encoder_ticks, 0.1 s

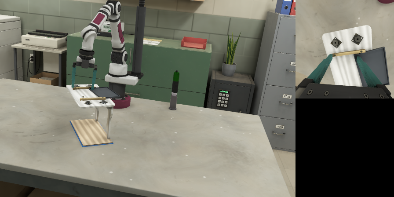R joints 7 19 101 -23 69 -42, 388 -63 209, 2 -8 -100, -32 94 -8, 80. Camera 1778 473 669, -94 -15 -32, -19 98 9
2125,2264,3193,1781,2829,1568,80

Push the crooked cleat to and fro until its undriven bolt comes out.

2127,2264,3195,1782,2826,1568,80
